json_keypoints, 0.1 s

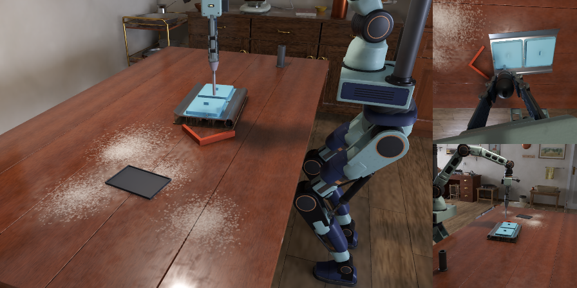R 502 255 246, -2 -2 -100, 30 -95 2, 36. Base. Camera 98 1337 554, 30 -82 -49, -94 -34 0
{"arm": {"points": [504.2, 257.9, 366.3, 493.8, 281.9, 245.9, 510.4, 228.5, 246.8]}, "base": [0.0, 0.0, 0.000]}

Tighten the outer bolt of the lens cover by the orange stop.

{"arm": {"points": [510.7, 296.1, 351.3, 502.6, 316.6, 231.1, 516.1, 272.3, 231.5]}, "base": [0.0, 0.2, 0.000]}
